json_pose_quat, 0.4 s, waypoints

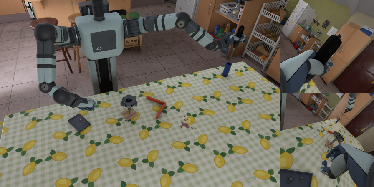R 447 -169 105, -16 3 -99, -1 100 3, 4, tips 15 27 90, 15 51 92, 5 37 61, -8 34 55. L 353 854 294, 56 83 2, 83 -56 -1, 0, tips 13 -47 98, 19 -45 104, 3 -43 103, -11 -43 103. Base. Camera 1212 -162 882, -69 25 -68, 34 94 1
{"right": {"position": [0.447, -0.169, 0.105], "rotation": [0.082, 0.007, -0.997, -0.016], "gripper": 0.004, "thumb": [0.015, 0.027, 0.090], "index": [0.015, 0.051, 0.092], "middle": [0.005, 0.037, 0.061], "ring": [-0.008, 0.034, 0.055]}, "left": {"position": [0.353, 0.854, 0.294], "rotation": [0.338, -0.621, -0.324, -0.628], "gripper": 0.000, "thumb": [0.013, -0.047, 0.098], "index": [0.019, -0.045, 0.104], "middle": [0.003, -0.043, 0.103], "ring": [-0.011, -0.043, 0.103]}, "base": [0.000, 0.000, 0.000]}

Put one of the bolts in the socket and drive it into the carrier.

{"right": {"position": [0.455, -0.216, 0.032], "rotation": [0.101, -0.186, -0.977, -0.018], "gripper": 0.005, "index": [0.015, 0.052, 0.092], "middle": [0.005, 0.037, 0.062]}, "left": {"position": [0.353, 0.853, 0.295], "rotation": [0.337, -0.623, -0.325, -0.627], "thumb": [0.021, -0.053, 0.096], "index": [0.017, -0.035, 0.100], "middle": [0.003, -0.042, 0.102], "ring": [-0.011, -0.042, 0.103]}}
